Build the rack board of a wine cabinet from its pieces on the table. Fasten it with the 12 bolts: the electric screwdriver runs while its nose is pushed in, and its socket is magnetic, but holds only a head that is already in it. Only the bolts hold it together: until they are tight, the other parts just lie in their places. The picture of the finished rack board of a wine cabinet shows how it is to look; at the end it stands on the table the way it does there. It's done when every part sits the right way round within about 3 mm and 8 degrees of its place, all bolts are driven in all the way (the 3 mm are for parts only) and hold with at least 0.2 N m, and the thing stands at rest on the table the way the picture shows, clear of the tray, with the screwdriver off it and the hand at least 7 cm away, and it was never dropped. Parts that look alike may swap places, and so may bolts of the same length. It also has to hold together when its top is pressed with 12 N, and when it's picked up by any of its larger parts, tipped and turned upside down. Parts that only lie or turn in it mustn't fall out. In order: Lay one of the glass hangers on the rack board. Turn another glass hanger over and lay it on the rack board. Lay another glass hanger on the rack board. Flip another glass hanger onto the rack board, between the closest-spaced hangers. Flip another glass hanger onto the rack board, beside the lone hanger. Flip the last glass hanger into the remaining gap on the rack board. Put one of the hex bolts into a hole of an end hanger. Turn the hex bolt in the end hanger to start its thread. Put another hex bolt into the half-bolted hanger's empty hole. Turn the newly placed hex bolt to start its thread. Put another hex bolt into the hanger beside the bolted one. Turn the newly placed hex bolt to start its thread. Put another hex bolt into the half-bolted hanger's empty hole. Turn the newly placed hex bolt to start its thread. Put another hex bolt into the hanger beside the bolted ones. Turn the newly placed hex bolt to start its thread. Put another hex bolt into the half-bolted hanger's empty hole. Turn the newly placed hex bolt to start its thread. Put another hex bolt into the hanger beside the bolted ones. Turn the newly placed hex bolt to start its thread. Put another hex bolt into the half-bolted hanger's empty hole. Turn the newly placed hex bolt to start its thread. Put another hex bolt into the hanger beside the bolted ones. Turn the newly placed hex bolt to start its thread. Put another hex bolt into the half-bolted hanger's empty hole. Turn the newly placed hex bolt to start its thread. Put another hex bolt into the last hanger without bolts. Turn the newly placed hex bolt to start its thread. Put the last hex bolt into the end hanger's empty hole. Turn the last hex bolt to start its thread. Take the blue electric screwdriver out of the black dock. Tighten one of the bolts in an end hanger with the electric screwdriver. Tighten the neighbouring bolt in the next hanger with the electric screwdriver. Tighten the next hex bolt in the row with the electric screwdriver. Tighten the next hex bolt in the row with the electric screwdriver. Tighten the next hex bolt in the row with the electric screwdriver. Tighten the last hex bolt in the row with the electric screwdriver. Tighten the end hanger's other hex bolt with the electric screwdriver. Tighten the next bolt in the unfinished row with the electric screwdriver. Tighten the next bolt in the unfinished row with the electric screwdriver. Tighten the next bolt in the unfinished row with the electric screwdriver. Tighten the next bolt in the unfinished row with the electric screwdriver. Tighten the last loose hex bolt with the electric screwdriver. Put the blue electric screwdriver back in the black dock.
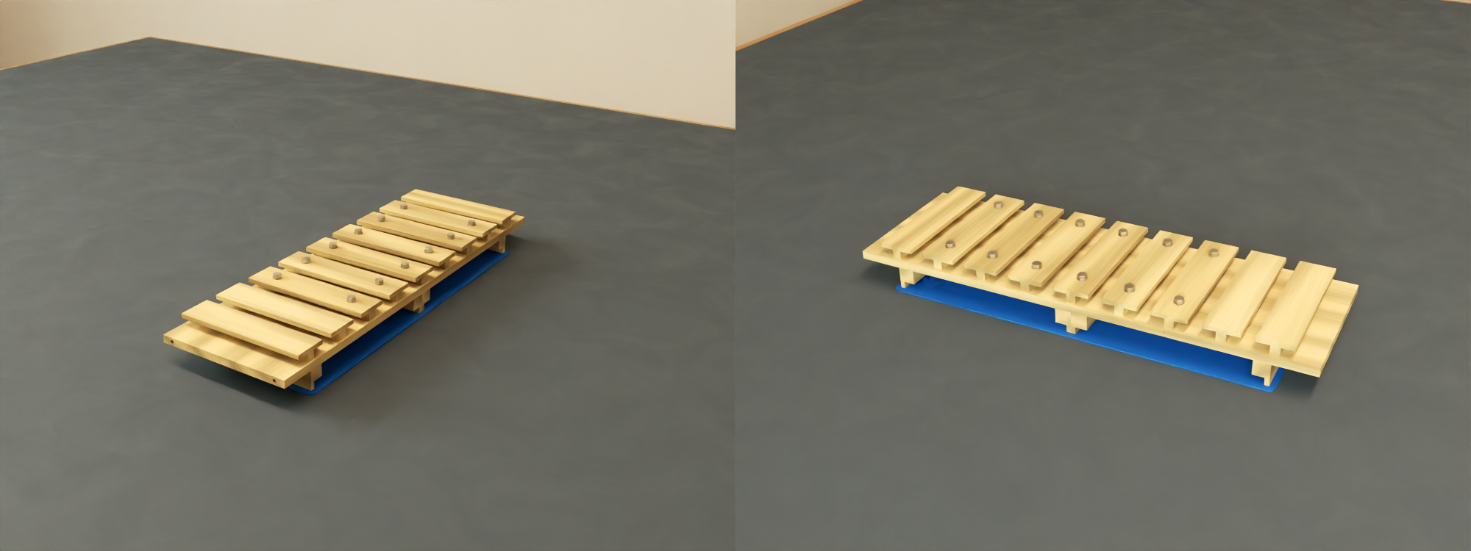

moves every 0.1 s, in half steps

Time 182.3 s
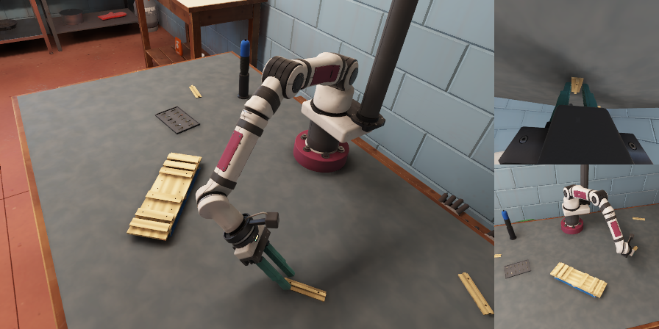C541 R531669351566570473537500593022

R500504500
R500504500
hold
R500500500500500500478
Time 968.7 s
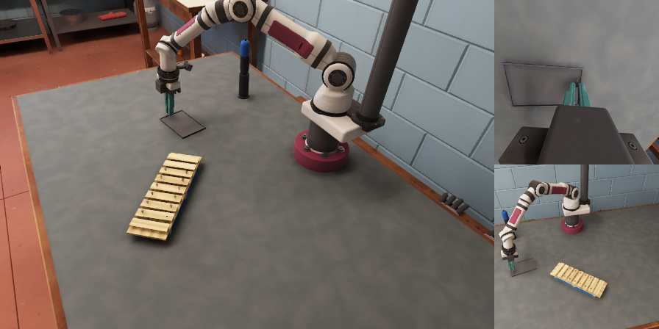C541 R439666513491599513434485574006

R506444472510490497500
R510444446520484497500
R513454421529478496500
R514464407534472496500
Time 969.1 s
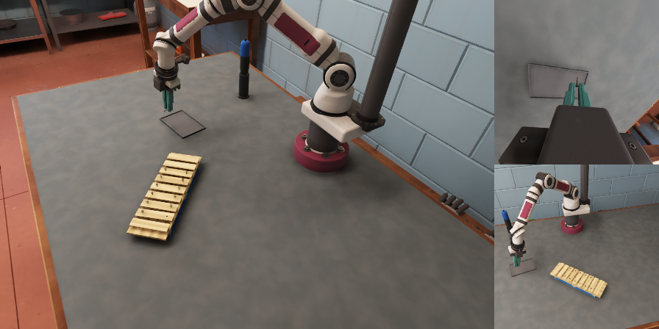C541 R441655501489596527425475561006

R515474399536470495500
R514480396536470495500
R512486397538470495500
R512492397537470497500
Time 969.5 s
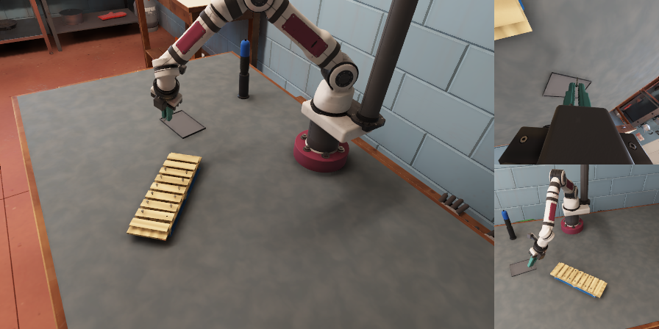C541 R444651480484586549414463535006

R514498396537468497500
R514500396538468495500
R517502395538468495500
R515502394538470495500
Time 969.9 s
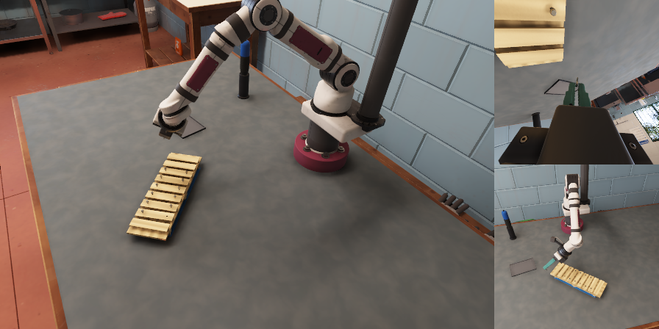C541 R447651458472570566408460504006

R518500393538468495500
R517500395537468497500
R517498395537468497500
R514500396538468495500
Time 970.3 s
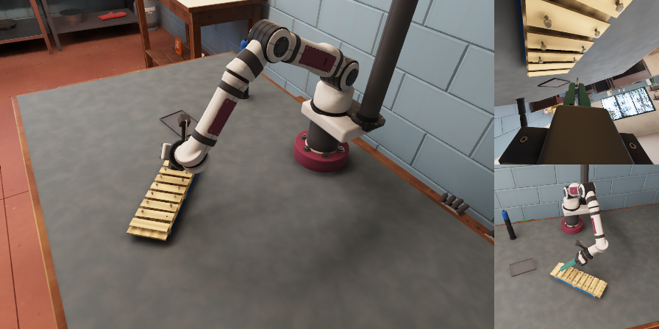C541 R451650436458551575410465473006

R512502395540468496500
R512502395540468496500
R511504393540466496500
R510506395540466496500
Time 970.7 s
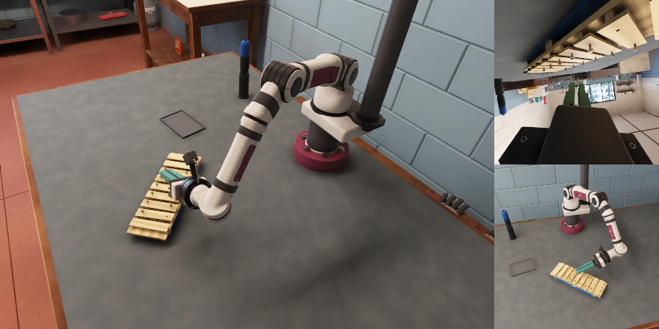C541 R453651414442531575419479446006

R510510395540466496500
R510512401536470497500
R508514417529474498500
R506518440522480498500
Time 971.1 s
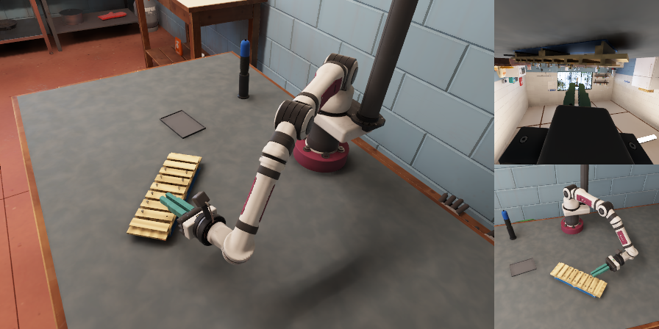C541 R456653395429515568430495428006

R504520463515486499500
R503520482509492499500
R499516491
R499512497
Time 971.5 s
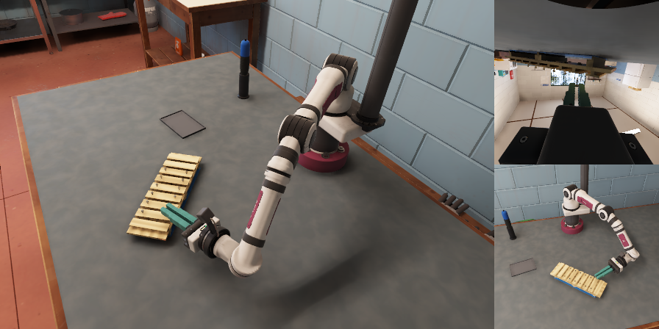C541 R457657391425511566434500425006

R498508499
R500506500
R500504500
hold
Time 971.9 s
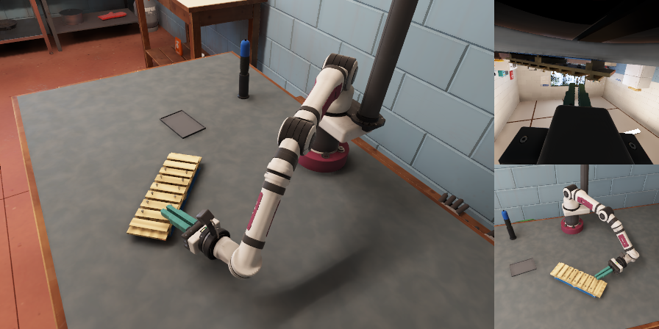C541 R456658391425512566434500425006

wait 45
R500502500
R500504500
R499504502
R499504502
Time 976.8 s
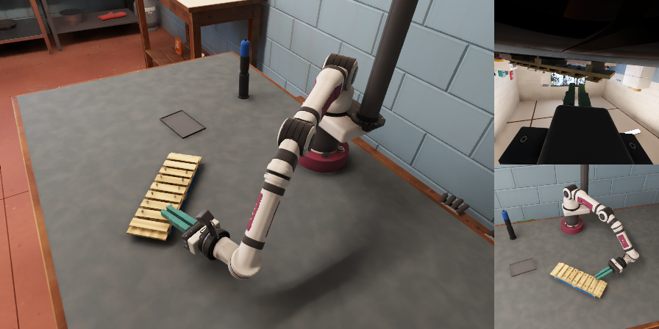C541 R456658392425512566434500425006

R500504500
hold
R500502500
R500502500
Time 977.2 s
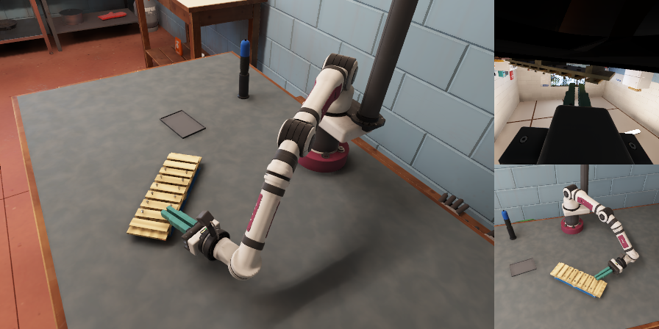C541 R456659392425512566434500425006

R500504500
hold
R500504500
R501504498
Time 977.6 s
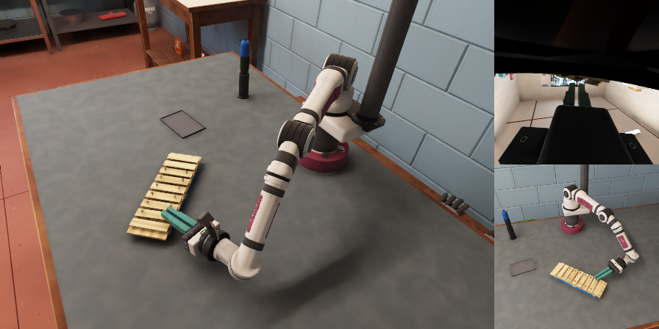C541 R456660392425512566434500425006

R501504498
R501504498
R500504500
R498504499
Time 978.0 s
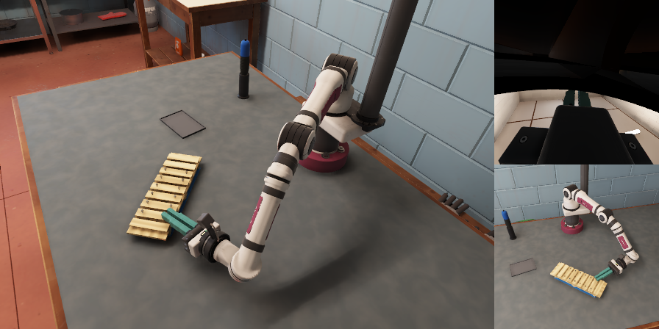C541 R457660391425512566434500425006

R498504499
R500504500
R500504500
R500504500
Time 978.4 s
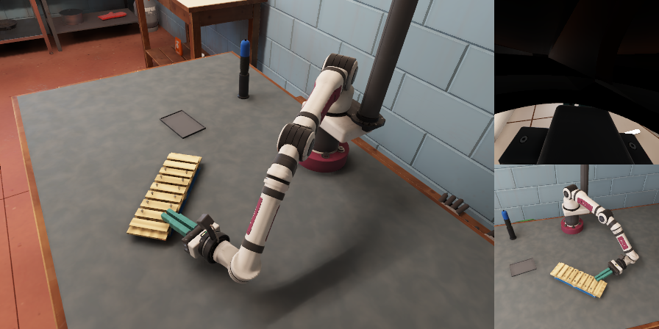C541 R456661391425511566434500425006

hold
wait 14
R500502500
R502500501
R502498501
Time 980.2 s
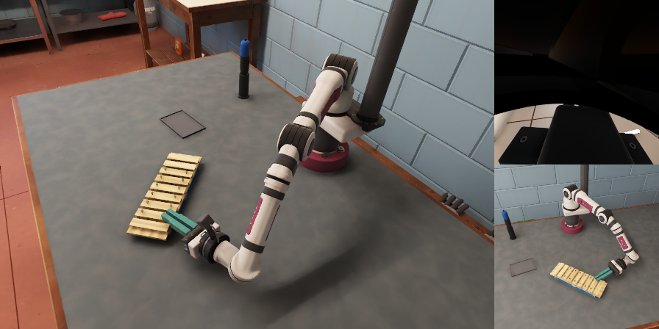C541 R457661391425512566434500425006

hold
hold
R500502500
hold
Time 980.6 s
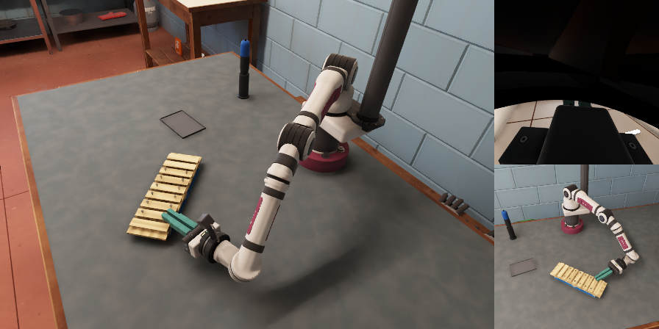C541 R457661391425512566434500425006

R500504500
hold
hold
hold
hold
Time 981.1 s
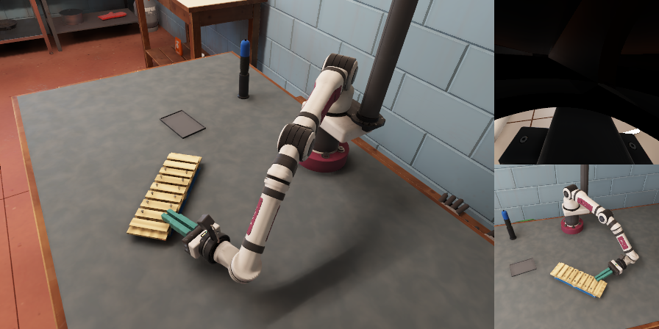C541 R457661391425511565434500425006

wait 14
R500500500500500500514
R500500500500500500512
hold
hold
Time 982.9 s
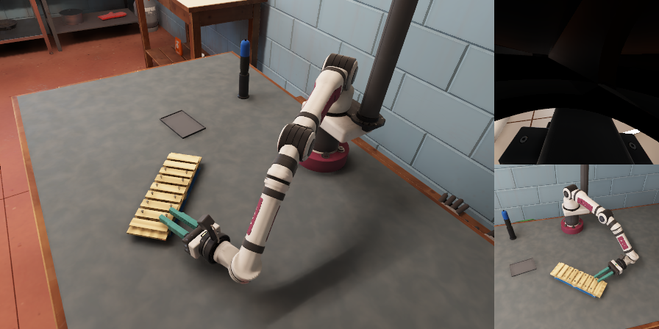C541 R457661391425511565434500425018

hold
R500496500495500492500
R500490500485500483500
R500488500476500474500
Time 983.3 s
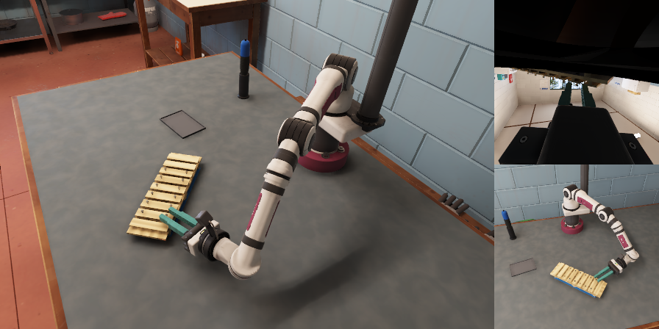C541 R456660391426518565434500425018

R500494500471502465500
R499498502466502459500
R499500502461502457500
R500502500458502454500
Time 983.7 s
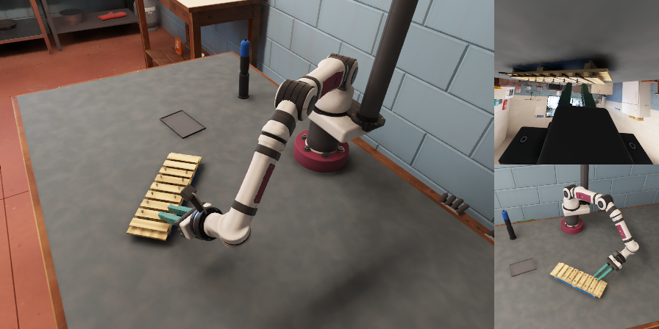C541 R456660391435551557434500425018

R501504498458500452500
R501504498460500453500
R500504500460500453500
R500504500458502452500
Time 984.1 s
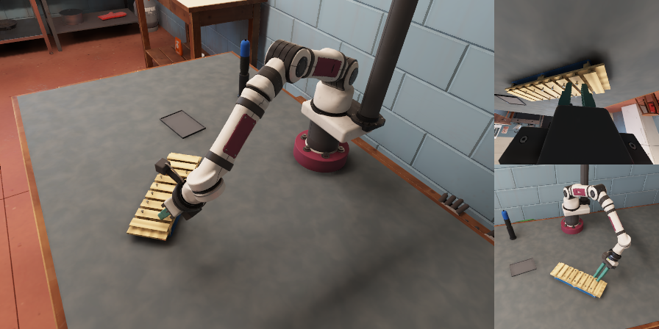C541 R457661391458582538434501425018

R502504501458502454500
R502504501461500457500
R502506501464500460500
R501506498471500465500
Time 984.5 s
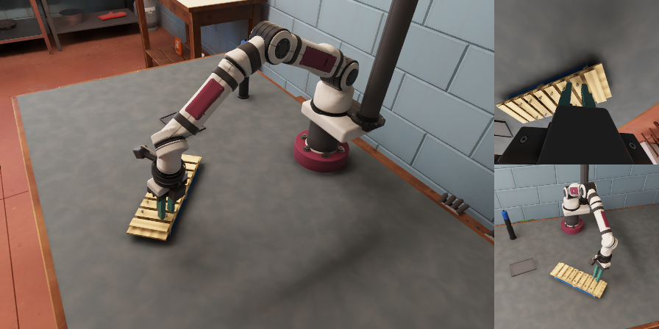C541 R457662391486598513434501425018

R501504498477500472500
R500502500485500483500
R500500500492500493500
R500500500
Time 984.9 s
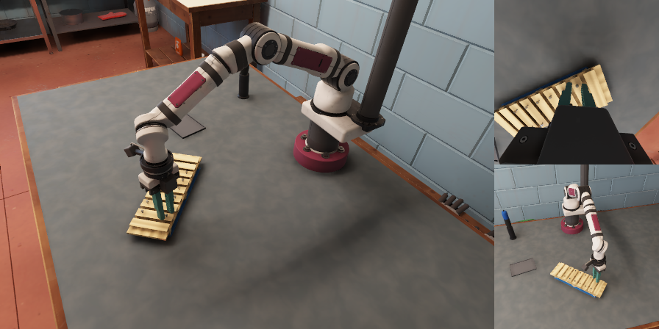C541 R457662391499600502434501425018

hold
hold
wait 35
R501502496
R501502496500500500482
